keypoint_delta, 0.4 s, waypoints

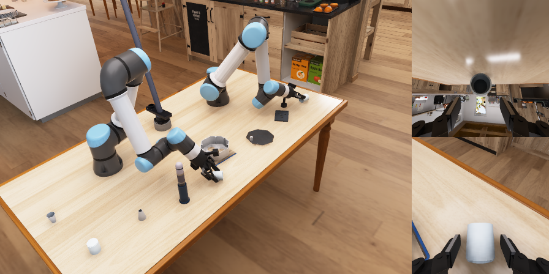R -35 1060 1197, 59 81 -5, -7 -1 -100, 67. L 488 1030 1840, 71 50 50, -58 1 82, 66. Camera 1093, -4 58 82, 100 8 0

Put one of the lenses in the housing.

R565475494396543509397544509 L500500500
